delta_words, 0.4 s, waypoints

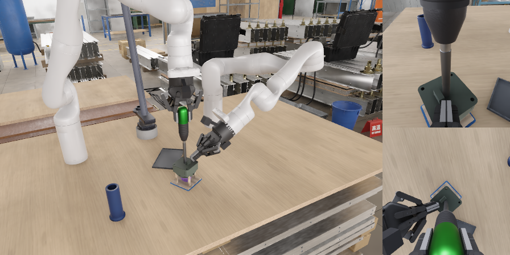R -39 347 830, 0 100 -2, -98 0 -19, 32. L 2 506 846, -77 54 -33, -39 1 92, 0. Camera 605, -1 43 90, 100 3 0

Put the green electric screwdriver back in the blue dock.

R down 4 close 32 L down 3 away 1 tipaway 0
